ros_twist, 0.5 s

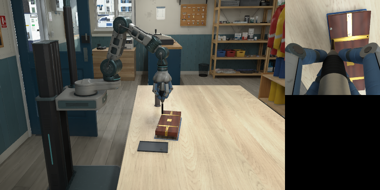R 537 -79 923, 0 -5 -100, 45 -89 5, 23, tips 0 -26 155, 28 0 156, 0 16 156, -15 0 156. Base. Camera 431 -1495 1374, -1 95 -30, 100 1 -1

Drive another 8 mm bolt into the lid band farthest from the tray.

twist: {linear: {x: 0.001, y: -0.005, z: -0.003}, angular: {x: 0.00, y: 0.00, z: 0.00}}
gripper: {position: 0.008}
thumb: {thumb_x: 0.000, thumb_y: 0.000, thumb_z: 0.000}
index: {index_x: 0.000, index_y: 0.000, index_z: 0.000}
middle: {middle_x: 0.000, middle_y: 0.000, middle_z: 0.000}
ring: {ring_x: 0.000, ring_y: 0.000, ring_z: 0.000}
cmd_vel: {linear: {x: 0.000, y: 0.000}, angular: {z: 0.000}}
